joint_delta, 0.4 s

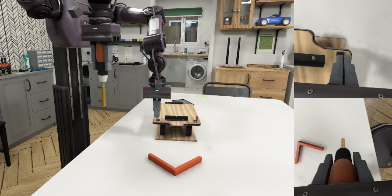R joints 119 41 -123 91 -77 21 35, 532 -261 330, 0 -1 -100, -98 -19 0, 34. L joints 85 -1 -119 58 -62 10 -83, 542 4 112, 0 0 -100, -82 -57 0, 1. Torso joints 817. Base. Camera 1045 -668 395, -62 75 -25, 77 64 1

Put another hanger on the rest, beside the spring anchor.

R501500500500499501500466 L500499500500499500501515 B500500500
